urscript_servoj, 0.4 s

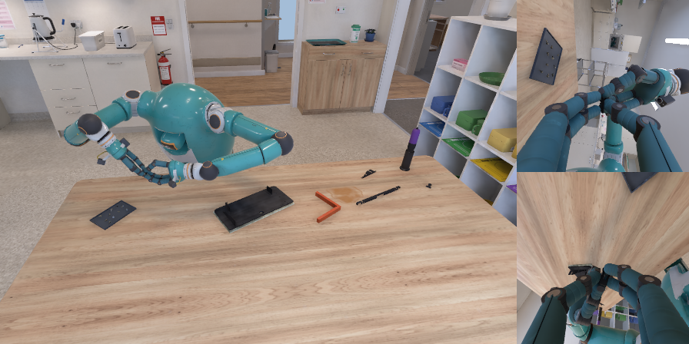R joints 108 32 -43 86 101 -94 -148, 466 96 957, -25 48 -84, -71 -68 -18, 6, tips 0 -12 145, 12 10 146, -12 12 147. L joints 43 92 -24 127 2 23 -98, 454 121 954, 29 -95 -8, 9 -6 99, 2, tips 0 9 146, 12 -11 147, -12 -10 147. Torso joints 351. Base. Camera 1184 868 1586, -77 -32 -55, -38 92 0
servoj([1.8859, 0.5555, -0.7479, 1.5008, 1.7707, -1.6347, -2.5770]) # right
rq_move(243) # right
set_thumb([0.000, -0.012, 0.145]) # right
set_index([0.012, 0.010, 0.146]) # right
set_middle([-0.012, 0.012, 0.147]) # right
servoj([0.7485, 1.5987, -0.4127, 2.2227, 0.0331, 0.4087, -1.7129]) # left
rq_move(251) # left
set_thumb([0.000, 0.009, 0.146]) # left
set_index([0.012, -0.011, 0.147]) # left
set_middle([-0.012, -0.010, 0.147]) # left
set_torso([0.351])
set_base([0.000, 0.000, 0.0000])

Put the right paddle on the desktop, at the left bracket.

servoj([1.8858, 0.5547, -0.7484, 1.5008, 1.7699, -1.6342, -2.5766]) # right
rq_move(255) # right
set_thumb([0.000, -0.003, 0.142]) # right
set_index([0.012, 0.005, 0.144]) # right
set_middle([-0.012, 0.004, 0.144]) # right
servoj([0.7514, 1.5980, -0.4150, 2.2231, 0.0319, 0.4076, -1.7115]) # left
rq_move(255) # left
set_thumb([0.000, 0.006, 0.144]) # left
set_index([0.012, -0.005, 0.145]) # left
set_middle([-0.012, -0.004, 0.145]) # left
set_base([0.000, 0.000, 0.0001])
